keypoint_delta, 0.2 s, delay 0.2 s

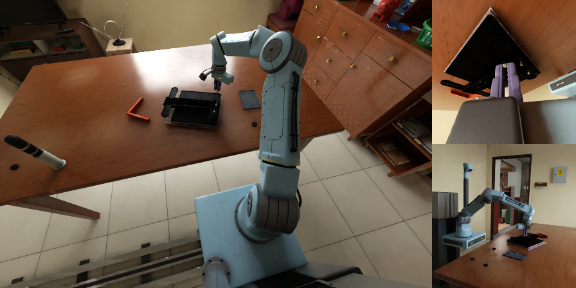R 4 534 677, -8 99 -11, 80 0 -60, 6. Base. Camera 642, 0 84 54, 100 0 0

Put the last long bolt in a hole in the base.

R493501490515502514507502519 B500500500
